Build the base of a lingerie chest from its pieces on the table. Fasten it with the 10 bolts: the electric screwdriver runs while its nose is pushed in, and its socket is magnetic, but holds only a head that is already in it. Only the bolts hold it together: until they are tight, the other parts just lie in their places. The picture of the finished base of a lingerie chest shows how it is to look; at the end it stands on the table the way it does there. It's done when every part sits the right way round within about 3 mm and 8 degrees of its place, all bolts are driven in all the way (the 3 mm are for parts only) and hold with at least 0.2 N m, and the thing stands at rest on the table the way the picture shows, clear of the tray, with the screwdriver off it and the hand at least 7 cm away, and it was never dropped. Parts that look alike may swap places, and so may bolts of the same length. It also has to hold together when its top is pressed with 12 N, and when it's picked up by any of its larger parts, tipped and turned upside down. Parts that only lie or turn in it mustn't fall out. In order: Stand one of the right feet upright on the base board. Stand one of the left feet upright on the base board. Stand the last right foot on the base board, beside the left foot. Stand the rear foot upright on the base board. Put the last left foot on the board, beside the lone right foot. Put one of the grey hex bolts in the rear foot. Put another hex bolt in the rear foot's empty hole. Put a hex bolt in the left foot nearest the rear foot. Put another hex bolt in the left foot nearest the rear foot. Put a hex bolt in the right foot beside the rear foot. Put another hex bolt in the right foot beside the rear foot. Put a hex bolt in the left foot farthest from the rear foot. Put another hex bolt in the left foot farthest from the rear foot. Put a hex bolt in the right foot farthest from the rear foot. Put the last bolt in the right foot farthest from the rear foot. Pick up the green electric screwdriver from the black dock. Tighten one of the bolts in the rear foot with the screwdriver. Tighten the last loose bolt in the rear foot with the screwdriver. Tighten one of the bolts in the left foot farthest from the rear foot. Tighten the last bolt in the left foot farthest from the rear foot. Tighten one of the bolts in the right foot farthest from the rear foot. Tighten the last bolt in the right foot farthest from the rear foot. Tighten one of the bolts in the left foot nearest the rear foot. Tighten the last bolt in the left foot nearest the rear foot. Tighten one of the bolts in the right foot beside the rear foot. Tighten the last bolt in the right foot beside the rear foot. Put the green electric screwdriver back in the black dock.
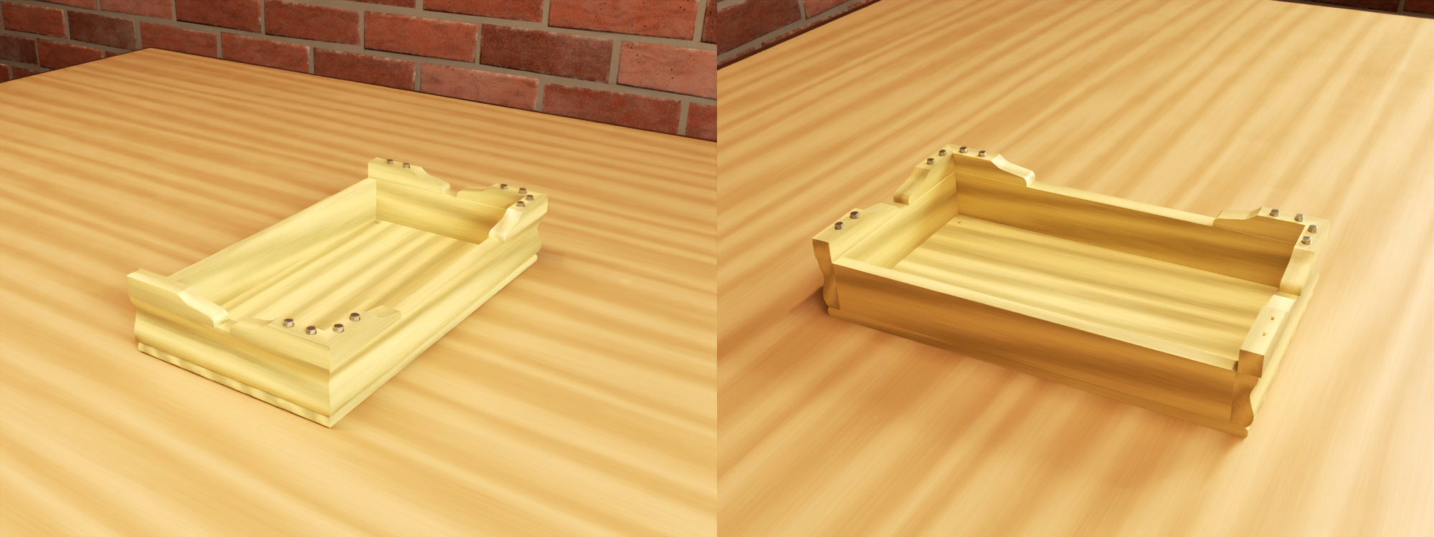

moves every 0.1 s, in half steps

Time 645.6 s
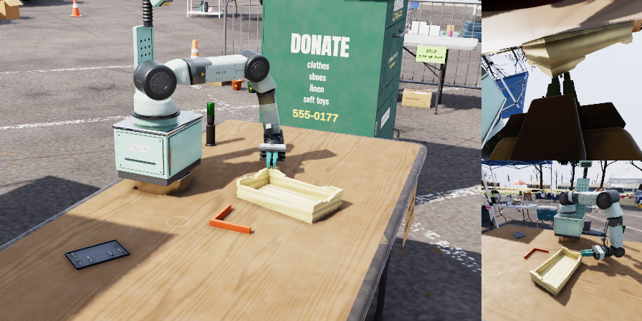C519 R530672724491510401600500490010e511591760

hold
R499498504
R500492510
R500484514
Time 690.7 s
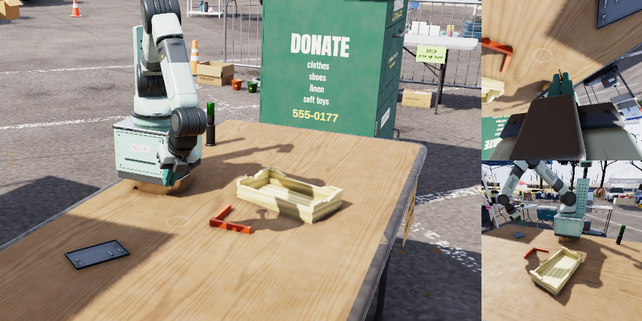C519 R453648624471586542409490459006e446537649

R577490569521512505500
R576490573521512507500e530512497
R574492576523514507500
R570494576523514505500
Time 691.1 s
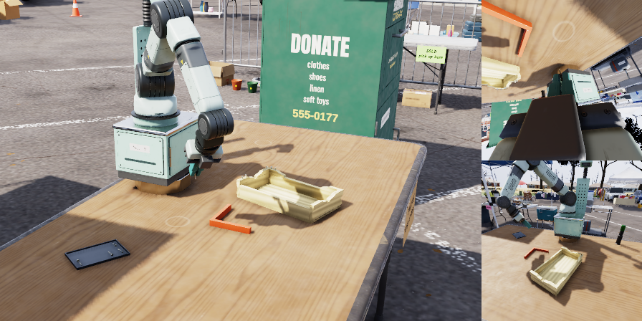C519 R470646640472577558406491466006e454539649

R569496579523514503500
R567496583523512503500
R564496587523512505500
R562498588523514505500
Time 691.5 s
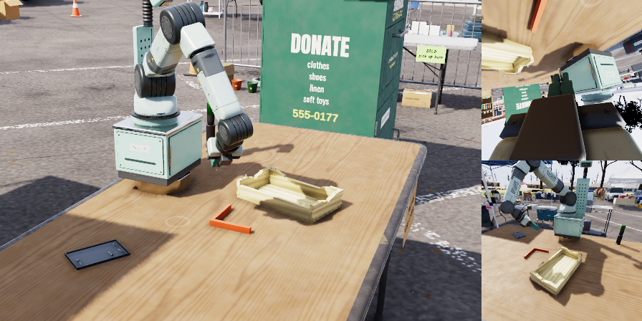C519 R484645658476565572404494474006e461543649

R558498586523514503500
R556500589525514502500
R552502589525514502500e519528489
R548506592524514500500
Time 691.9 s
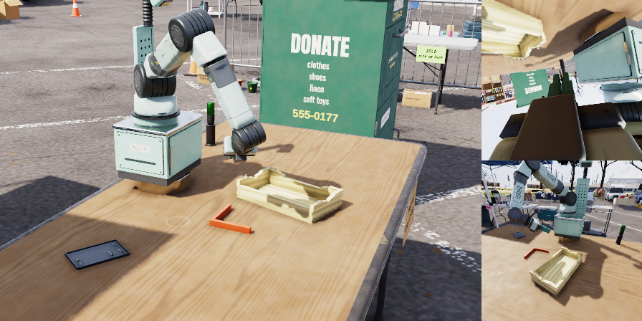C519 R497645677482550585402495483006e467548648

R544510590524514500500
R540514589524514500500
R538518591524514500500
R534520592524514498500
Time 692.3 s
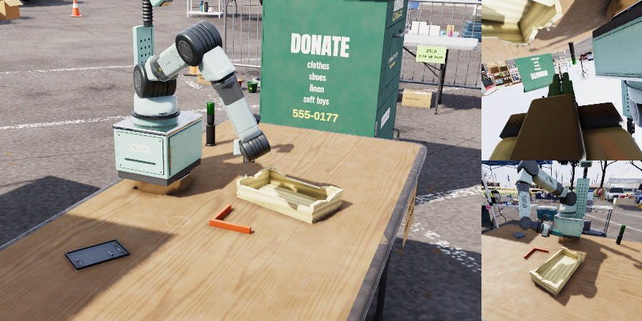C519 R506648697491534594400497492006e472557645

R530526591524514498500
R523536587524514498500e516584475
R521546582524512496500
R516554566520510497500
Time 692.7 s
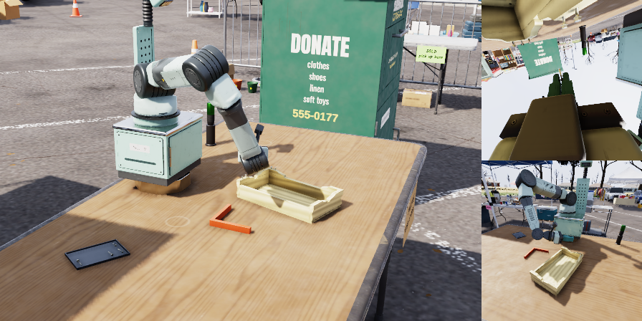C519 R512655716501516599400499501006e477575641

R508558541512508498500
R503548520
R501526508
R500506502500500500500
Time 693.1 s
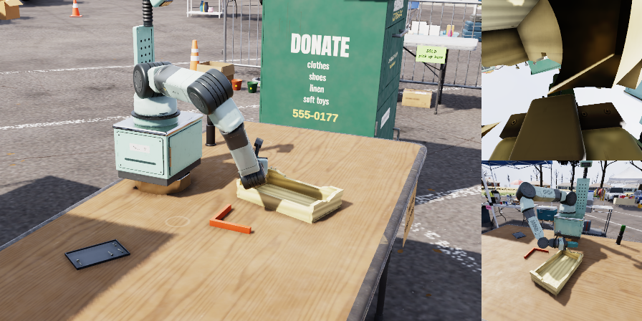C519 R513665722504510599400500504006e479588640

R500500498
hold
hold
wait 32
R504500501
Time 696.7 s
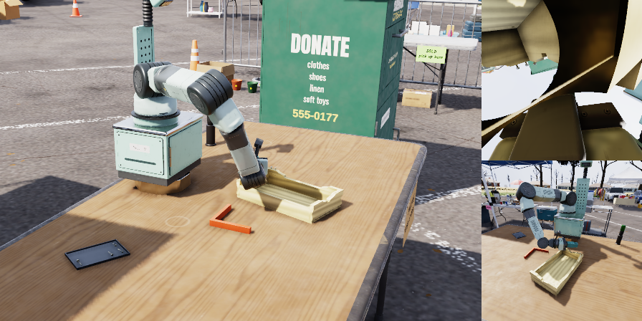C519 R513665722504510599400500504006e479588640

R508502501
R510502500
R512502500
R512502502
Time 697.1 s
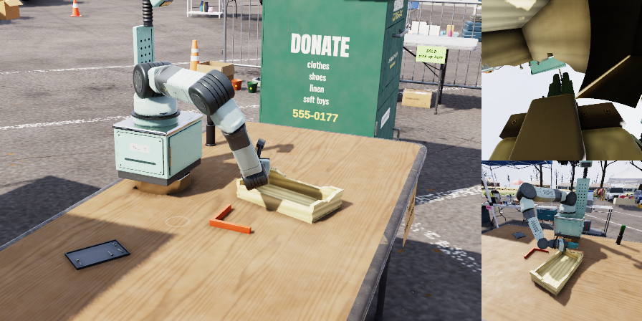C519 R516665722504510599400500504006e480588641

R512504500
R510504498
R510504498
R510504500
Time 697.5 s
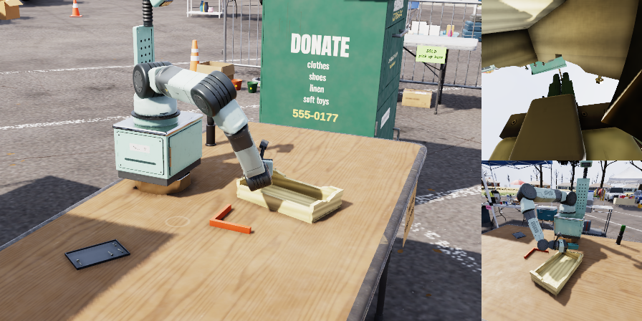C519 R518666722504510599400500504006e482589641

R512504500
R510504500
R510504500
R510504500
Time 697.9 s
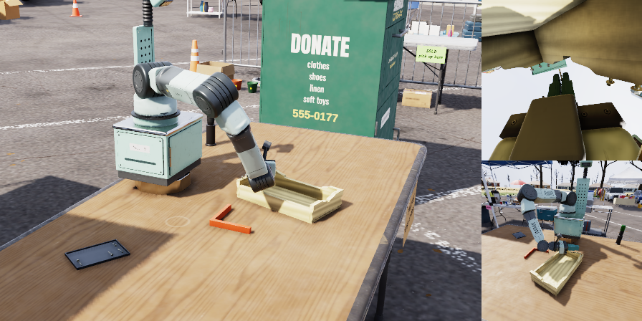C519 R520667722504510599400500504006e483590642

R510506500
R508508501
R506508499
R506510499
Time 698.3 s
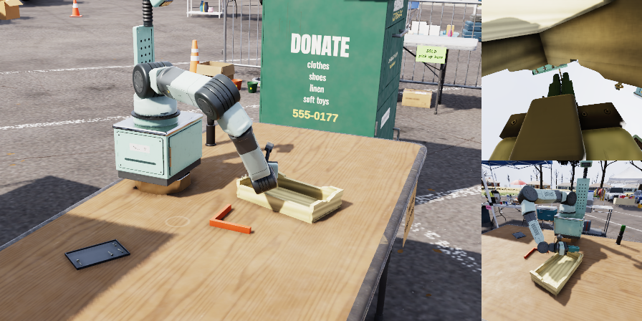C519 R522668722504510599400500504006e484592643

R504508499
R500506500
hold
R500502498
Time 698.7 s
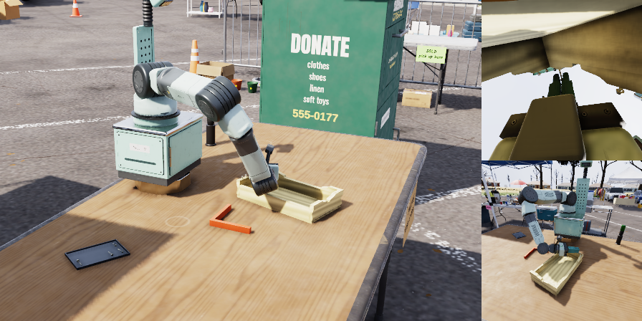C519 R522669722504510599400500504006e484593643

hold
R502502500
R500502502
hold
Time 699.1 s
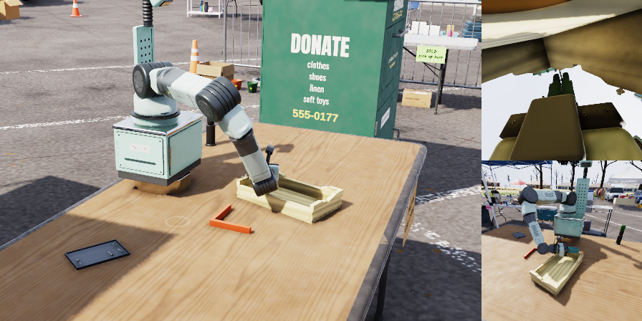C519 R523670722504510599400500504006e485594643

R498502502
R498502500
hold
R500500498
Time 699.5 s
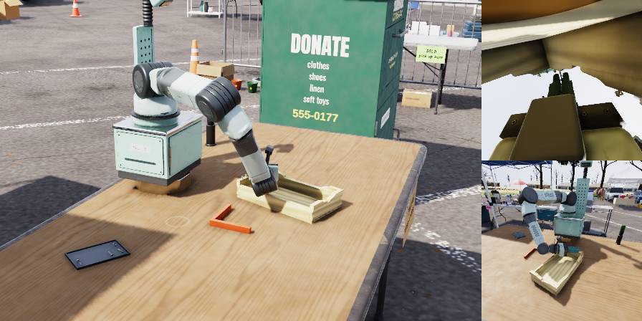C519 R522670722504510599400500504006e484594643

R502500498
hold
hold
R500502502
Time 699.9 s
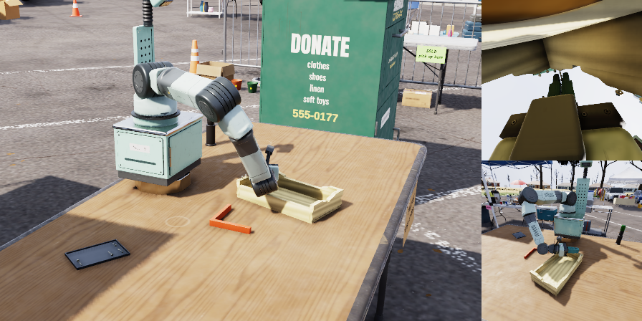C519 R522670722504510599400500504006e484594643

hold
R500502500
R500504500
R500506500
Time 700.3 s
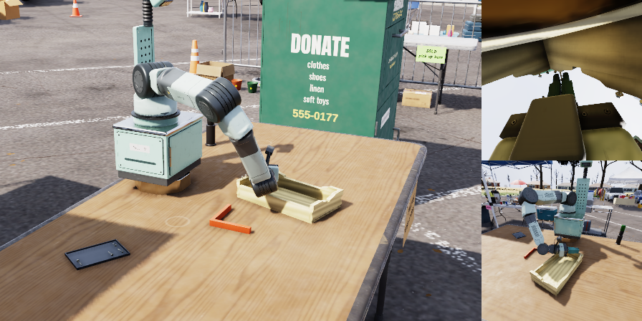C519 R523671722504510599400500504006e485594643

R500506500
R500504498
R500502500
hold
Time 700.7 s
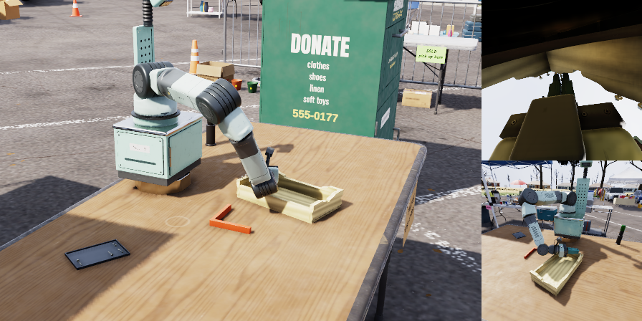C519 R523672722504510599400500504006e485595643

R500500500
hold
hold
hold
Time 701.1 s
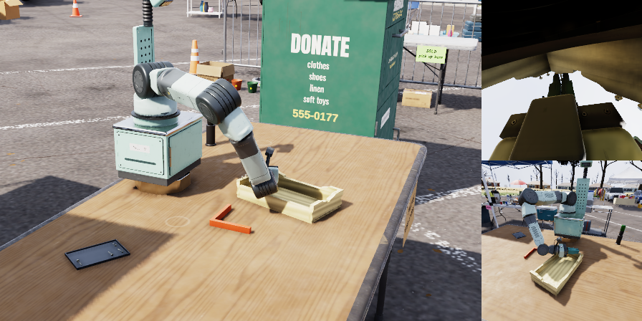C519 R523672722504510599400500504006e485595643

hold
hold
hold
hold
hold
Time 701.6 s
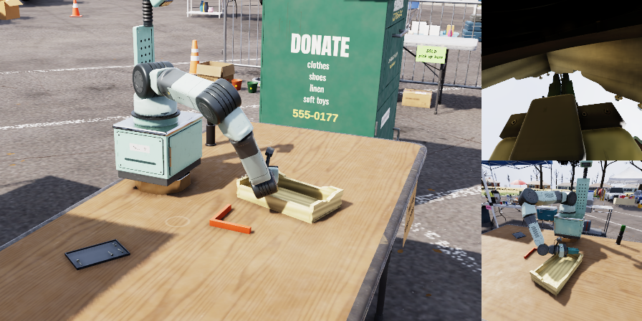C519 R523672722504510599400500504006e485595643

hold
R500500500500500500514
R500500500500500500504
hold
